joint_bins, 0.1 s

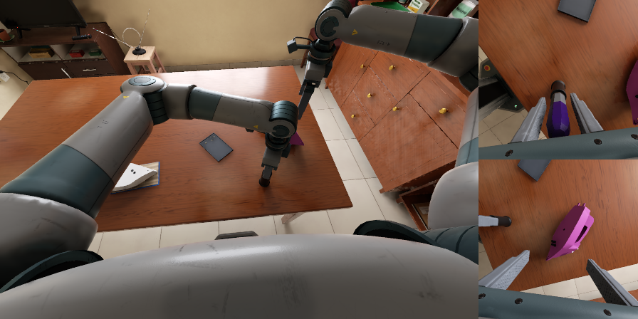R joints 92 49 -92 103 -89 89 -12, 604 -285 248, 0 0 -100, 92 -39 0, 123. L joints 76 -3 -96 107 -105 89 -3, 403 -144 129, 0 -1 -100, 92 -40 0, 52. Torso joints 750. Base. Camera 123 -9 698, 50 -5 -86, -9 -100 0

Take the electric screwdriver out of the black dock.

128 128 128 128 128 128 128 245 128 128 128 128 128 128 128 104 128 128 128 128
